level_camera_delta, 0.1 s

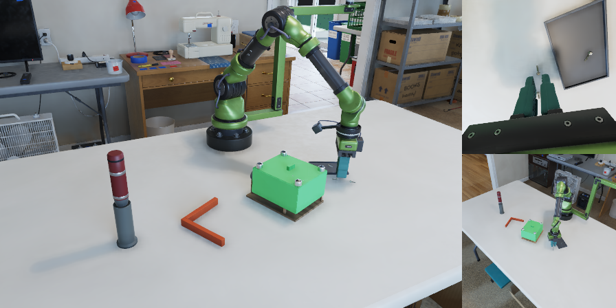R 341 551 1008, 0 100 1, 17 -1 99, 12. Camera 581, 0 44 90, 100 -1 0

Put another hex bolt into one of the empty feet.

R500512501500500500500
